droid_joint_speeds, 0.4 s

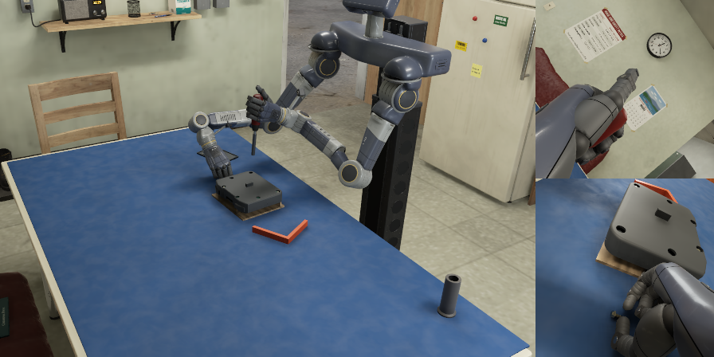R joints 19 47 -19 48 52 -104 -81, 515 -185 765, -24 1 -97, 5 100 0, 2, tips 18 34 106, 18 60 108, 6 43 74, -10 40 66, -21 39 60. L joints -11 30 -64 94 98 68 -9, 471 -138 1095, 66 -68 32, -63 -73 -26, 0, tips 69 -94 79, 21 -47 90, 5 -36 80, -11 -30 66, -27 -39 73. Torso joints 529. Base. Camera 1361 1496 1728, -46 -76 -45, -86 51 2

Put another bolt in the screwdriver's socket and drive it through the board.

[0.01, -0.02, 0.01, 0.03, 0.00, 0.00, 0.02, 0.98, 0.000, 0.000, 0.000, 0.000, 0.000, 0.000, 0.000, 0.000, 0.000, 0.000, 0.000, 0.000, 0.000, 0.000, 0.000, 0.00, 0.00, 0.00, 0.00, 0.00, 0.00, 0.00, 1.00, 0.000, 0.000, 0.000, 0.000, 0.000, 0.000, 0.000, 0.000, 0.000, 0.000, 0.000, 0.000, 0.000, 0.000, 0.000, 0.000, 0.000, 0.000, 0.000]
